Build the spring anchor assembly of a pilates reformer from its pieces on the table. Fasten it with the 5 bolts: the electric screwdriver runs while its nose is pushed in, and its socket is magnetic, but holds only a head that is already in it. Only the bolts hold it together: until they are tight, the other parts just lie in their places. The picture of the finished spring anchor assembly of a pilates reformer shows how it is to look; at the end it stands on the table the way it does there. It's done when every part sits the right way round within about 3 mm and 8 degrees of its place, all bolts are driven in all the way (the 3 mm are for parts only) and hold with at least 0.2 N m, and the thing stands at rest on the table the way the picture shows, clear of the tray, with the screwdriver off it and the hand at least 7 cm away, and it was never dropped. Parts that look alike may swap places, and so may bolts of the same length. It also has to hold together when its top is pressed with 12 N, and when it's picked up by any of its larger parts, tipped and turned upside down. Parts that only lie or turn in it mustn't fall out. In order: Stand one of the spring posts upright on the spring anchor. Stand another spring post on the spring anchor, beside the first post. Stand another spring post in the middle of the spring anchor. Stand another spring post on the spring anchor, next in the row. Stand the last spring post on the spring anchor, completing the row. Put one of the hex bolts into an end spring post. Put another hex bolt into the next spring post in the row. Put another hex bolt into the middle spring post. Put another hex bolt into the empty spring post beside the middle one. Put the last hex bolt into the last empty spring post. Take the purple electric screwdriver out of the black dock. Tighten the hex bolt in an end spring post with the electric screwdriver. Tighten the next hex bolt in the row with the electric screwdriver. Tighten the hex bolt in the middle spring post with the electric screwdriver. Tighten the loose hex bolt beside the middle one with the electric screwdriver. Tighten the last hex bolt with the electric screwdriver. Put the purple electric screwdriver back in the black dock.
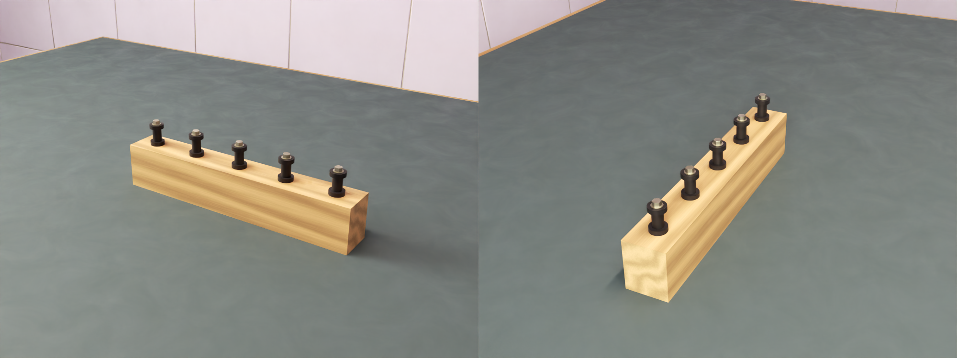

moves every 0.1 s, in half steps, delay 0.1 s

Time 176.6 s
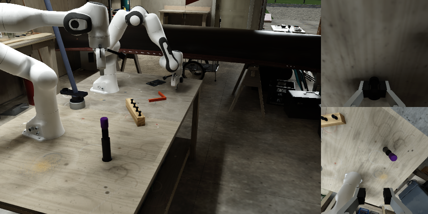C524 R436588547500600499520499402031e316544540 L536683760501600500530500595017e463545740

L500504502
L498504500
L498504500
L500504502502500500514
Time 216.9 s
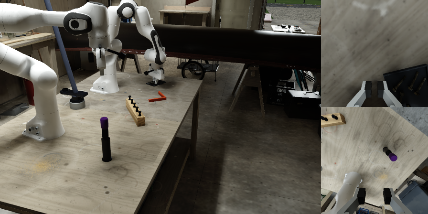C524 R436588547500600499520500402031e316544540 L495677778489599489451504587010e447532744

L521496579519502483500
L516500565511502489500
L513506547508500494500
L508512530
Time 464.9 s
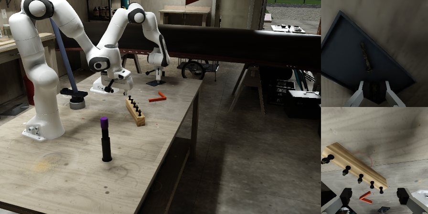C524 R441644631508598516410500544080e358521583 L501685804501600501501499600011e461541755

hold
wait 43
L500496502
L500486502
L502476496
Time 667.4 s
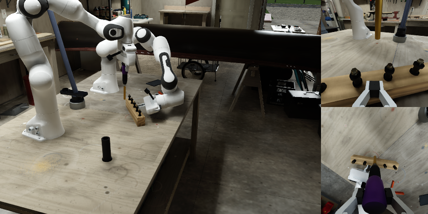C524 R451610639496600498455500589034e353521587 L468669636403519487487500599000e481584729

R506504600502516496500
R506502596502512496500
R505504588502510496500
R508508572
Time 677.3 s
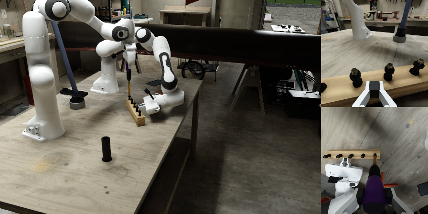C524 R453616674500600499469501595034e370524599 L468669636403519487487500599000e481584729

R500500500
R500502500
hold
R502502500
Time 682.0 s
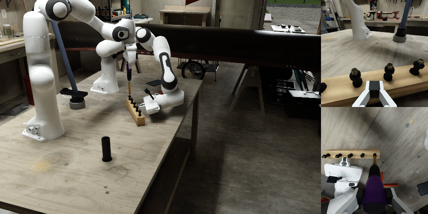C524 R453617674500600499469500595034e370524599 L468669636403519487487500599000e481584729

hold
hold
R500508500
hold
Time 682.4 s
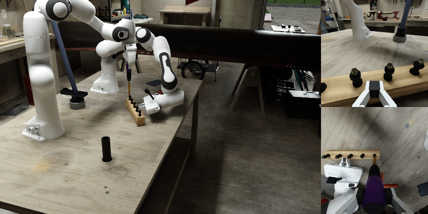C524 R453617674499600499469500595034e371524599 L468669636403519487487500599000e481584729

hold
hold
hold
hold
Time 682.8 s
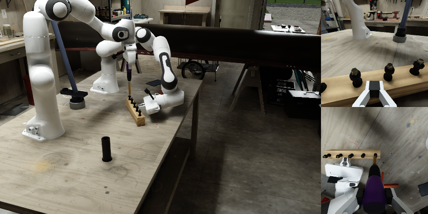C524 R453617674500600498469502595034e370524599 L468669636403519487487500599000e481584729

hold
hold
hold
hold
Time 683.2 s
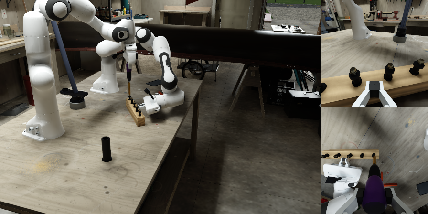C524 R453617674500600500469500595034e370524599 L468669636403519487487500599000e481584729

hold
hold
hold
hold
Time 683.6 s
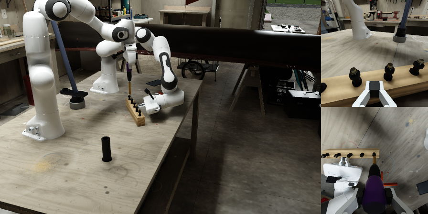C524 R453617674501600500470500595034e370524599 L468669636403519487487500599000e481584729

hold
hold
hold
hold
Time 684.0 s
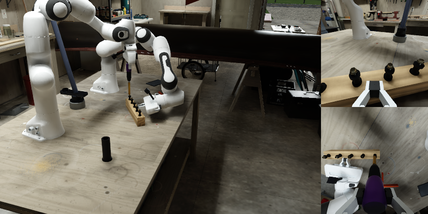C524 R453617674499600499469501595034e371524599 L468669636403519487487500599000e481584729

hold
hold
hold
hold
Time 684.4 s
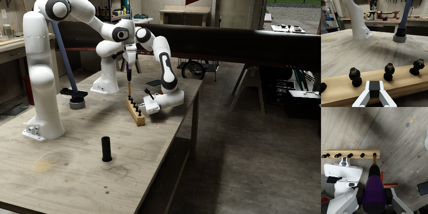C524 R453617674500600499469501595034e370524599 L468669636403519487487500599000e481584729

hold
hold
hold
hold
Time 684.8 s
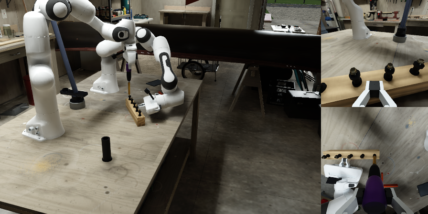C524 R453617674499600500469500595034e371524599 L468669636403519487487500599000e481584729

hold
hold
hold
hold
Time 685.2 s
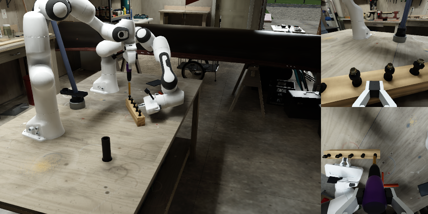C524 R453617674500600499469501595034e370524599 L468669636403519487487500599000e481584729

hold
hold
R500508496
hold
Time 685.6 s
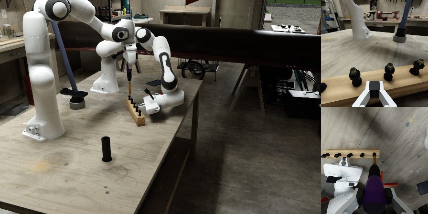C524 R453617674501600500469501595034e370524599 L468669636403519487487500599000e481584729

hold
hold
hold
hold
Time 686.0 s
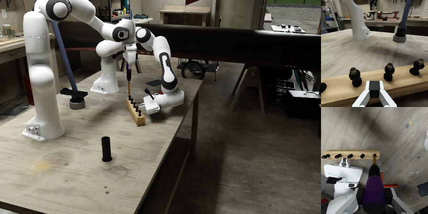C524 R453617674499600500469500595034e371524599 L468669636403519487487500599000e481584729

R500504498
R498502496
R498498500
R500496500
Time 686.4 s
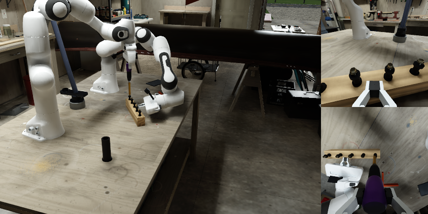C524 R453617674500600499469501595034e370524599 L468669636403519487487500599000e481584729

R500496500
R500494500
R500494500
hold
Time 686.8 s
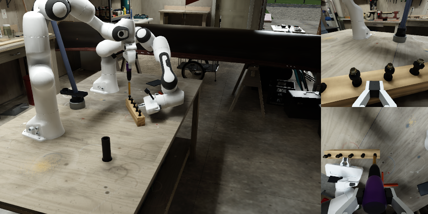C524 R453616674500600499469501595034e370524599 L468669636403519487487500599000e481584729

hold
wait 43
R500498502
hold
R498500502
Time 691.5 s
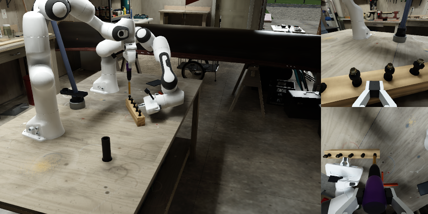C524 R453616674500600499469501595034e370524599 L468669636403519487487500599000e481584729

R498500502
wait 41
R502500500
hold
hold
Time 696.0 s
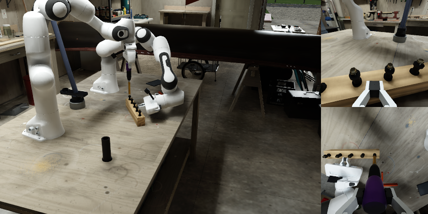C524 R453616674500600499469501595034e370524599 L468669636403519487487500599000e481584729

R500500500
hold
hold
R500500500
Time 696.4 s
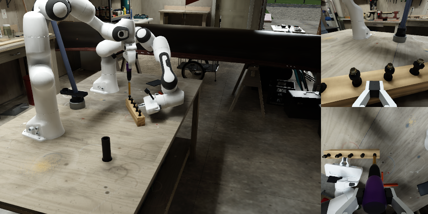C524 R453616674500600499469501595034e370524599 L468669636403519487487500599000e481584729

hold
R500502502
R500504502
hold
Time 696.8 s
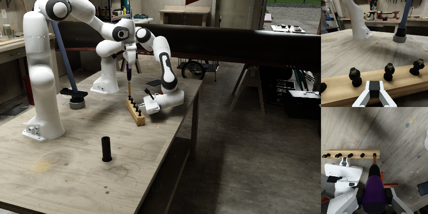C524 R453617674500600499469501595034e370524599 L468669636403519487487500599000e481584729

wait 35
R500506500
R500508500
R500508500
R498510498
hold
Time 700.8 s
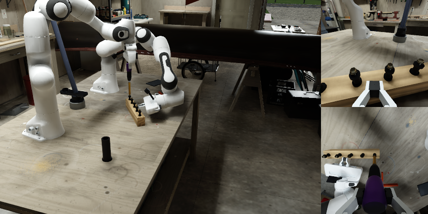C524 R453617674500600499469501595034e371524599 L468669636403519487487500599000e481584729

hold
hold
hold
hold
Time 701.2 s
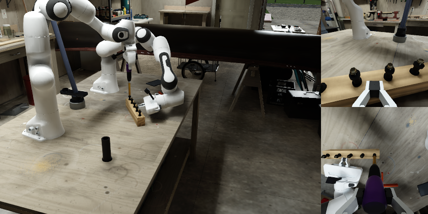C524 R453618674500600499469501595034e371524599 L468669636403519487487500599000e481584729

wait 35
R500504500
R500506500
R500510498
R500510498
hold
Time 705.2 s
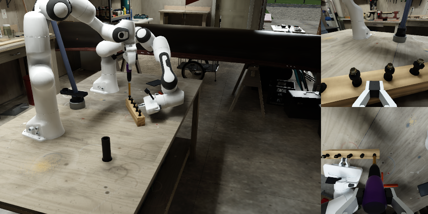C524 R453618674500600499469501595034e371524599 L468669636403519487487500599000e481584729

R500508500
hold
hold
hold
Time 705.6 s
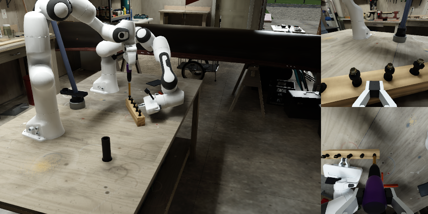C524 R453618674500600499469501595034e371524599 L468669636403519487487500599000e481584729

R500510500
hold
hold
R500508498
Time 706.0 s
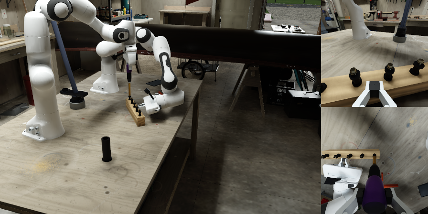C524 R453619674500600499469501595034e371524600 L468669636403519487487500599000e481584729

hold
hold
hold
R498508500
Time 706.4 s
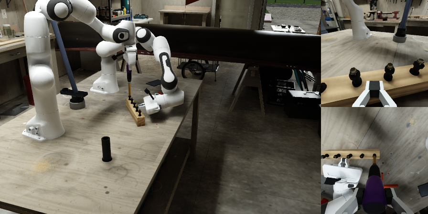C524 R453619674500600499469501595034e371524600 L468669636403519487487500599000e481584729

hold
R500510500
hold
hold
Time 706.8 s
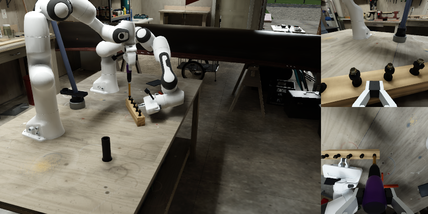C524 R453619674500600499469501595034e372525600 L468669636403519487487500599000e481584729

hold
hold
R498508498
hold
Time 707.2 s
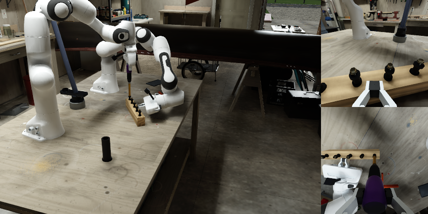C524 R453619674500600499469501595034e372525600 L468669636403519487487500599000e481584729

hold
R500508500
R500510500
hold
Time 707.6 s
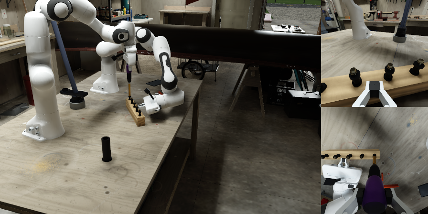C524 R453620674500600499469501595034e371524600 L468669636403519487487500599000e481584729

hold
hold
hold
hold
hold
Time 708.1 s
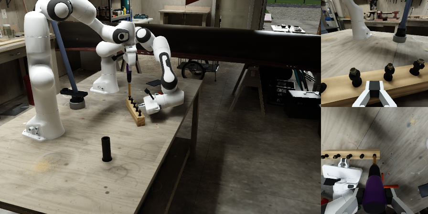C524 R453620674500600499469501595034e372525600 L468669636403519487487500599000e481584729

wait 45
R498502498
R500492498
R502482494
R503470490
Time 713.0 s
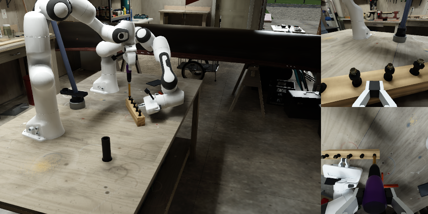C524 R453619674500600499469501595034e371524599 L468669636403519487487500599000e481584729

R508464473
R515476453
R518492443
R515500447
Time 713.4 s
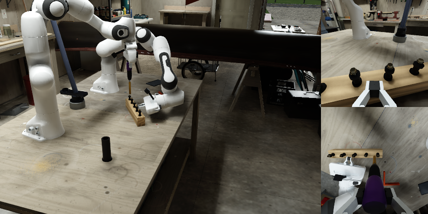C524 R455614668500600499469501595034e368523597 L468669636403519487487500599000e481584729

R510506461
R508506475
R505504488
R504502496
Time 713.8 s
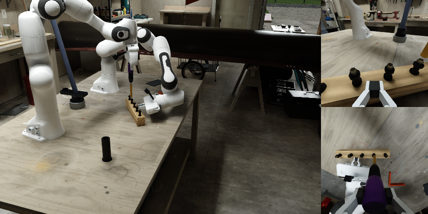C524 R457615659500600499469501595034e366523595 L468669636403519487487500599000e481584729

hold
R500498500
hold
hold
